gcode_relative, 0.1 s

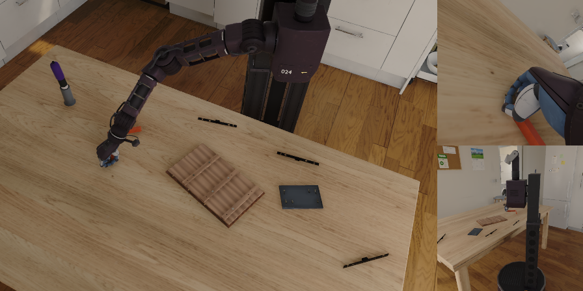R 322 -661 -4, 0 1 -100, 61 -79 -1, 0, tips 16 32 89, 16 44 90, 6 37 60, -8 33 53, -18 33 48. Base. Camera 1164 -323 1208, -62 5 -79, 0 100 6

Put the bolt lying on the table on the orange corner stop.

M100 (thumb) 0.5 1.6 -0.2
M100 (middle) 0.0 0.0 -1.3
M100 (ring) 0.0 0.0 -1.2
M100 (little) 0.0 1.0 -1.5
